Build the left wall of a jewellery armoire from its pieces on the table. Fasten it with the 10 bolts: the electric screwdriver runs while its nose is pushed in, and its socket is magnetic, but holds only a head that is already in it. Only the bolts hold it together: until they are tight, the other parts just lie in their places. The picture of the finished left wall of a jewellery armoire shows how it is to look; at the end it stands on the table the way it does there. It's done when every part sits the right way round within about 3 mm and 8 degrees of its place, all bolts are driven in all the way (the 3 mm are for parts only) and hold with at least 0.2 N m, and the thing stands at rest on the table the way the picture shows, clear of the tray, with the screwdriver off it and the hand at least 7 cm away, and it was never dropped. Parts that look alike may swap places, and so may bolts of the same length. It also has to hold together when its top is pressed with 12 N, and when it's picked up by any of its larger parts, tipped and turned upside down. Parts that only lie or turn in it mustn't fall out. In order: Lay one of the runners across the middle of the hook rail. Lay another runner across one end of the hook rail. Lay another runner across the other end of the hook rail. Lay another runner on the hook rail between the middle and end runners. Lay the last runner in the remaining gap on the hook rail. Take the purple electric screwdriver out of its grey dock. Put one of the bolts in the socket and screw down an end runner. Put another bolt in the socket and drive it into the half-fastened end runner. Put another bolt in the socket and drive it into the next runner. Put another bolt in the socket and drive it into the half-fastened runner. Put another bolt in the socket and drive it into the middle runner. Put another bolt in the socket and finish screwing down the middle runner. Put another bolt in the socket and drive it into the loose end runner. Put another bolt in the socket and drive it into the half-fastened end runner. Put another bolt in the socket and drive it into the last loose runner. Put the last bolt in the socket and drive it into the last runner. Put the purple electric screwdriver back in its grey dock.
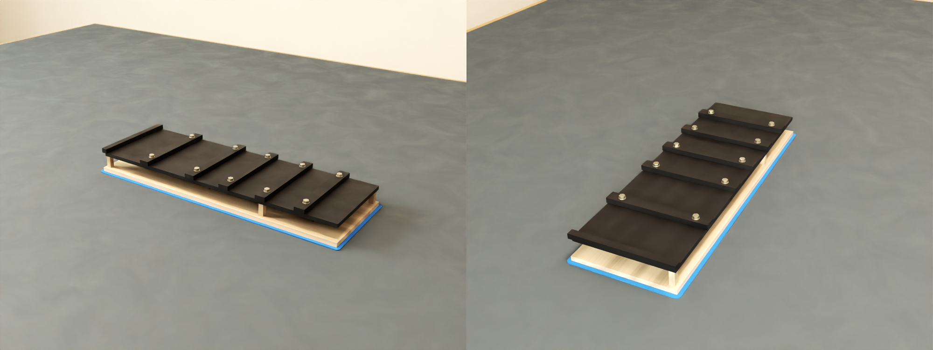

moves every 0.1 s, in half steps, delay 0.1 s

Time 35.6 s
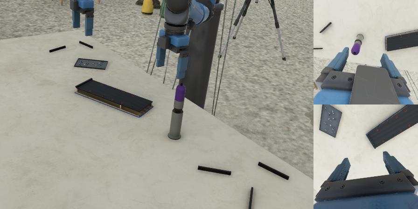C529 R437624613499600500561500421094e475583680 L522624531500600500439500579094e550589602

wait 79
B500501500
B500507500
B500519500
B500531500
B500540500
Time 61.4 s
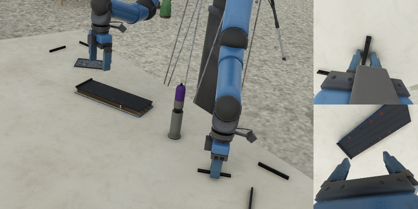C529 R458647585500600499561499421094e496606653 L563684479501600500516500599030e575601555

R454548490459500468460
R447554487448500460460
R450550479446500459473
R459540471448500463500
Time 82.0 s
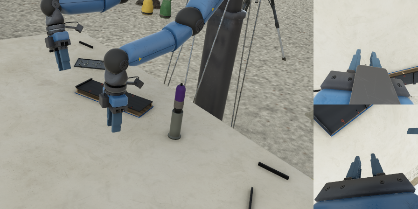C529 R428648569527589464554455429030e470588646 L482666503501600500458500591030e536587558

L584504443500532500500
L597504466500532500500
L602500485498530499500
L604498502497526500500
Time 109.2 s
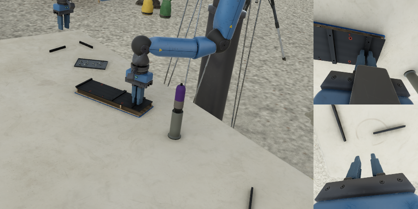C529 R391663733500600500439500421030e467600708 L497677572500600499587499450010e572617601

L503504500
L501506498
L500506500
hold
hold
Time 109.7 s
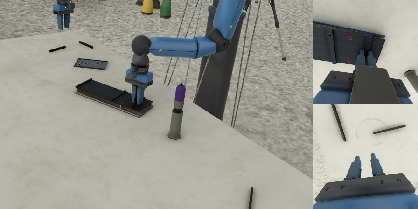C529 R391663733500600500439500421030e467600708 L497677572500600499587499450010e572617601

hold
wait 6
L500504500
L499502502
hold
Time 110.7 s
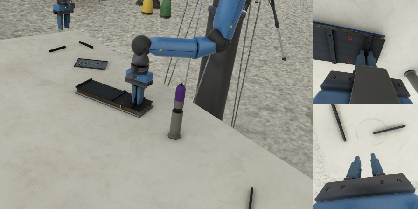C529 R391663733500600500439500421030e467600708 L497677572500600499587499450010e572617601

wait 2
L500502500
L502502501
L500502503
L500504503
L499504502
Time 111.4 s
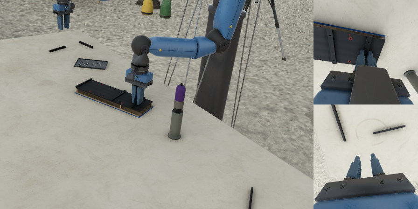C529 R391663733500600500439500421030e467600708 L497677572500600499587499450010e572617601

hold
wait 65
L499506502500500500515
L499506502500500500512
hold
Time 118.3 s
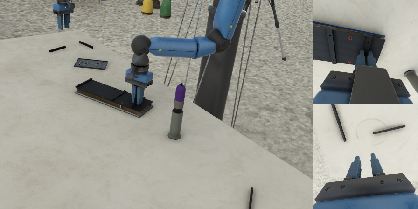C529 R391663733500600500439500421030e467600708 L497677572500600499587499450010e571617601

hold
hold
hold
L497492500
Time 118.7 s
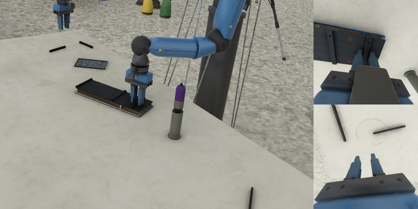C529 R391663733500600500439500421030e467600708 L497677572501600499587499450022e571617601

L496470502500498500500
L486452505500486500508
L474446508500464497500
L461454511498444493500
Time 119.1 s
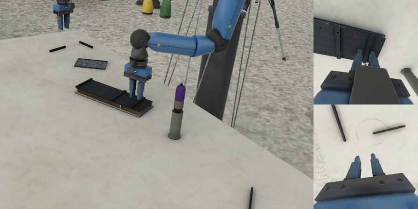C529 R391663733500600500439500421030e467600708 L495670573501600499591499458022e570617601

L455472513497434490500
L452488514499430489500
L449496517501428488500
L449496517503428487500
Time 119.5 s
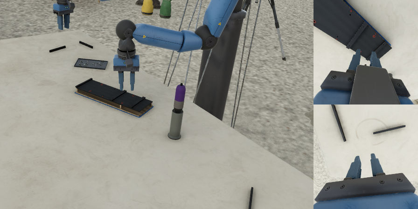C529 R391663733500600500439500421030e467600708 L485665576508600500599492507030e558614598

L451494518505428486500
L450494519508428486500
L449498517509430484500
L448498515511430486500
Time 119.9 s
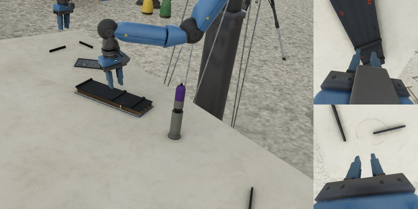C529 R391663733500600500439500421030e467600708 L474664580517598511580480556030e543607595

L447496520514430488500
L446496521519430489500
L444498520522430491500
L443500519523432493500
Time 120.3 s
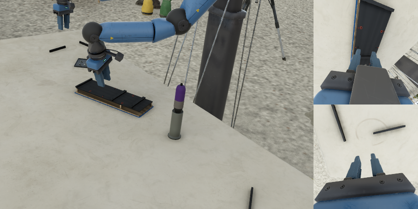C529 R391663733500600500439500421030e467600708 L462664584515594531539465585030e530598590

L443498519525432497500
L441496518527432501500
L442498516528432503500
L441496515525432507500
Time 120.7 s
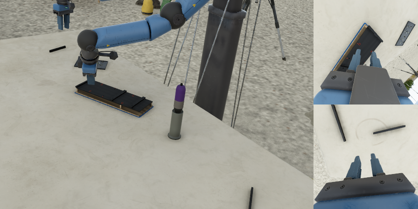C529 R391663733500600500439500421030e467600708 L449664588496585552492448585030e524591584

L439496514524434508500
L445496513521440511500
L458496508514454511500
L476498505510472507500
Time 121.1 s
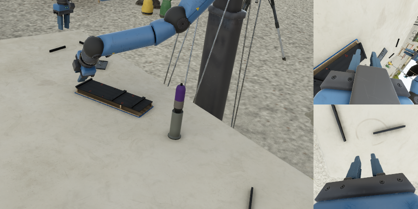C529 R391663733500600500439500421030e467600708 L437663591465575557460433563030e528595585

L490498503504488505500
L498500499500496503500
hold
hold
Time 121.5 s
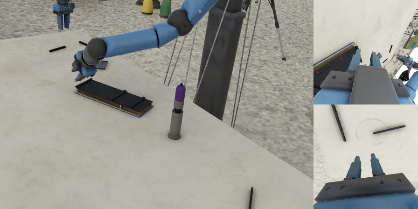C529 R391663733500600500439500421030e467600708 L434663591458572555457431557030e531598586

L502500501
B500504500
B500515500
B500530500
B500543500
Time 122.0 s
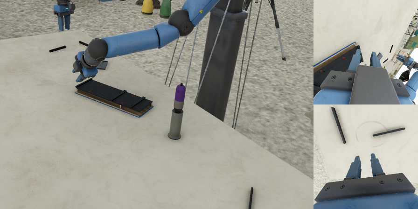C529 R392664732500600500439500421030e468600706 L435663590458572555457431558030e533598584

B500549500
B500547500
B500537500
B500522500
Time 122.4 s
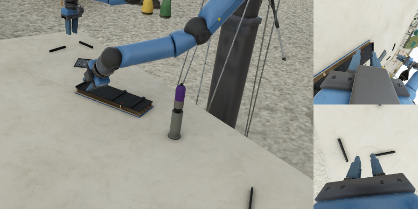C529 R407662712500600501439500421030e480600691 L450663571458571556457430557030e545598568

hold
hold
hold
hold
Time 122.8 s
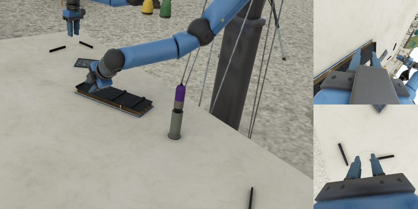C529 R407664711500600500439500421030e484600686 L451663570458572555457431558030e548598564

hold
hold
hold
hold
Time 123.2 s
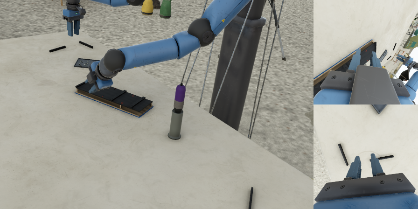C529 R408663710500600501439500421030e484600686 L452663569458572555457430557030e548598564

hold
hold
hold
hold
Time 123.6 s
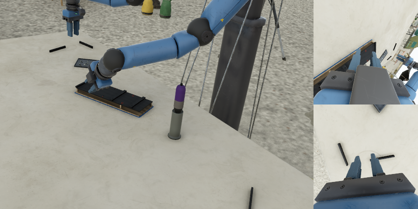C529 R408664711500600500439500421030e484600686 L451663570458572555457431558030e548598564

hold
hold
hold
R500502500
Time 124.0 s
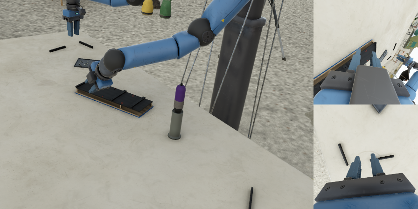C529 R408663711500600500439500421030e484600686 L451663569458572555457431558030e548598564

R500520500
R500542500
R500550500
R499546502
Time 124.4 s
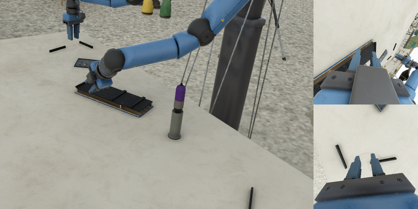C529 R408670711500600500439500421030e483599686 L451663569458572555457431558030e548598564

R499528502
hold
hold
R503500500
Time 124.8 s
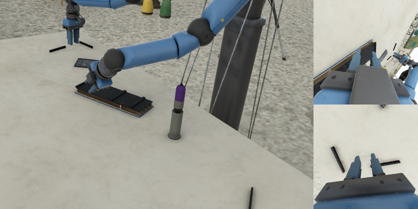C529 R408675711500600500439500421030e482598687 L451663569458572555457431558030e548598564

hold
hold
hold
hold
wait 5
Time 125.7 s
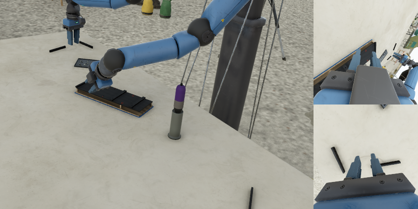C529 R408675711500600500439500421030e482598687 L451663569458572555457431558030e548598564

hold
R504500505
R511502521
R524504541500502500500
R538506562500504500500
R544508571
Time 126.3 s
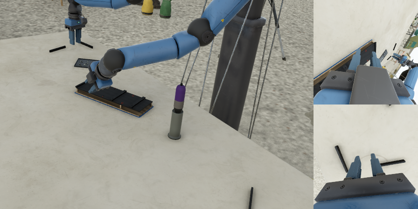C529 R410675715500600500438500421030e484599689 L451663569458572555457431558030e548598564

R541510562500502500500
R530514543
R516522522
R505524506
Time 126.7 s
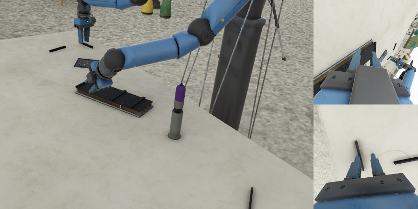C529 R419678728500600500437500422030e488601693 L451663570458572555457431558030e548598564

R498514496
R495504494
R494500491
R494500491
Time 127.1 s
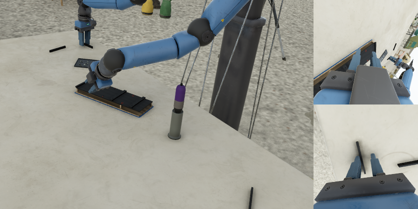C529 R419681729500600500437500422030e487600694 L451663569458572555457431558030e548598564

R496500492
R495500494
R495498494
hold
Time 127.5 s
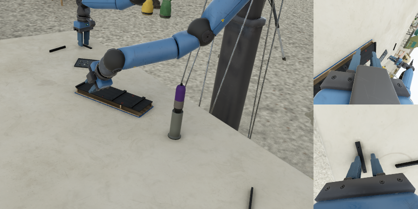C529 R418681727500600500437500422030e486600693 L451663569458572555457431558030e548598564

R502498501
R507498508
R511500511
R511504511
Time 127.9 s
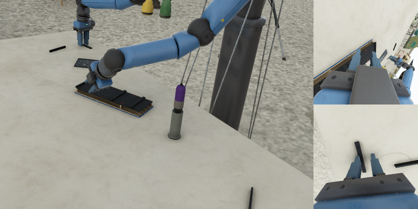C529 R418681727500600500437500422030e487600693 L451663569458572555457431558030e548598564

R507506510
R504506508
R502508504
R500508500
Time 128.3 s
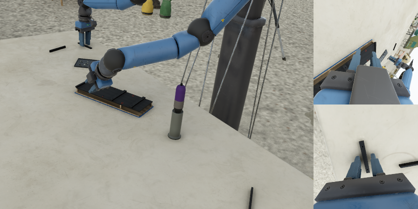C529 R420682729500600500437500422030e487600694 L451663569458572555457431558030e548598564

hold
hold
hold
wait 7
R499502504502502501500
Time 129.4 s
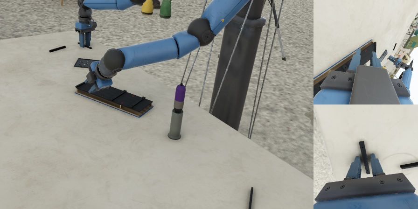C529 R420683729500600500437500422030e487600694 L451663569458572555457431558030e548598564

R498504506502502501470
hold
hold
hold
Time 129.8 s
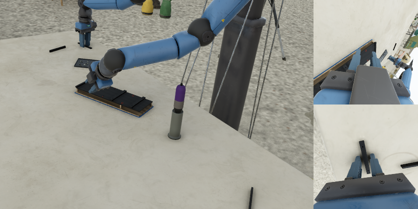C529 R419684730500600501436500423020e487599695 L452663569458572555457430558030e548598564

hold
hold
R502496501
R500476500
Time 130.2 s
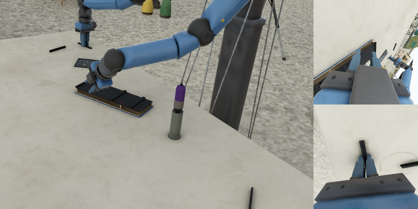C529 R419684730500600501436500423010e487599695 L451663569458572555457431558030e548598564

R500452490498498499500
R507432468496492502500
R514428445492486507500
R522450421488480509500
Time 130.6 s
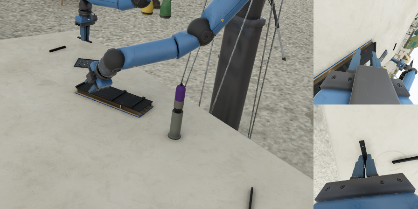C529 R420672725498600499439498420010e491603692 L451663570458572555457431558030e548598564

R527472405484476508500
R532482396482472507500
R535480396482472507500
R535480398482474507500
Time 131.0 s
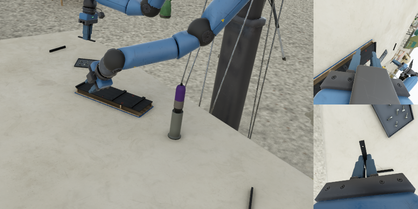C529 R426666705493599488455486412010e503610683 L451663569458572555457431558030e548598564

R534480400481472508500
R532480399480472507500
R531482398479472504500
R529482396480472503500
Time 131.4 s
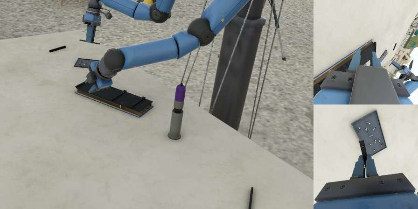C529 R433661683492596473475472407010e513615677 L451663569458572555457431558030e548598564

R529480396480472503500
R533482394480472503500
R536482394479474501500
R535478398480474500500
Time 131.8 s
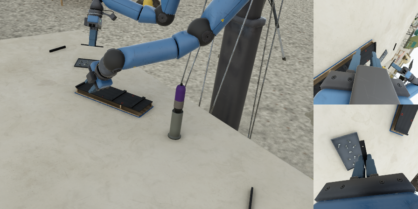C529 R440657660497591459495459409010e519616673 L451663569458572555457431558030e548598564

R533474402480472500500
R535474401480472497500
R539476399480472497500
R539478399480472497500
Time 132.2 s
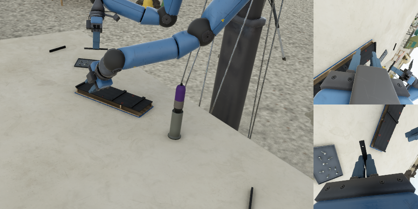C529 R448652639507585447512447416010e522617670 L451663569458572555457431558030e548598564

R539482399481472495500
R539484399481474495500
R538484401480474493500
R537482400480472493500
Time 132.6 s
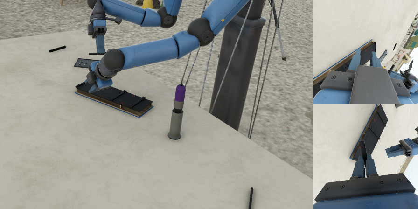C529 R456648617522576439526436428010e521617667 L451663569458572555457431558030e548598564

R537478400482472491500
R535478401482474491500
R536478404482476491500
R541478408481478488500
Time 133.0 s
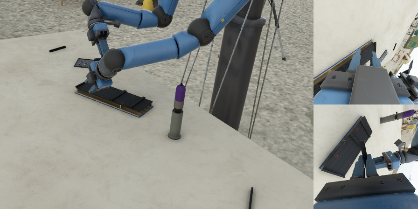C529 R464644596539566436535425443010e516615663 L451663569458572555457431558030e548598564

R540480418480484487500
R533484437481492485500
R524488458484498488500
R513494480
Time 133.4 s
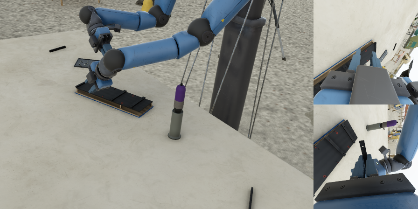C529 R472640580551553433532415458010e512614657 L451663569458572555457431558030e548598564

hold
hold
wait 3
R502500501
hold
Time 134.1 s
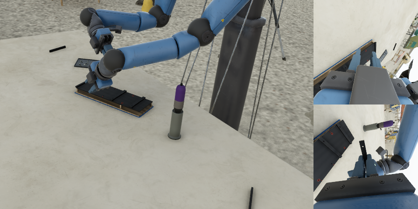C529 R473640578552551431531414459010e512614657 L451663569458572555457431558030e548598564

hold
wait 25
R499502502500498500500 L501500498
R494512508510494507500 L513498483495500496500
R488528516519490517500 L528498463489498491500
